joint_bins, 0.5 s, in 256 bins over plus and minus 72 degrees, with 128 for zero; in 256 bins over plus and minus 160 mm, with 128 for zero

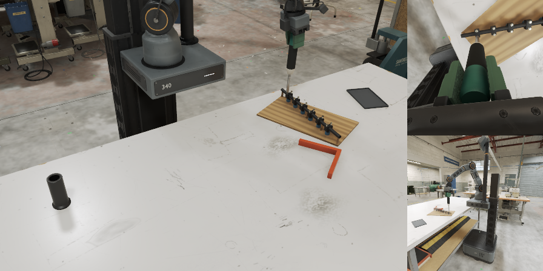R joints -53 21 107 7 44 147, 327 378 245, 2 17 -98, 99 -15 -1, 31. Torso joints 525. Base. Camera 1267 -544 732, -71 42 -57, 51 86 -1

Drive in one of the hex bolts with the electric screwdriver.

128 128 128 128 128 128 0 128 128 128 128
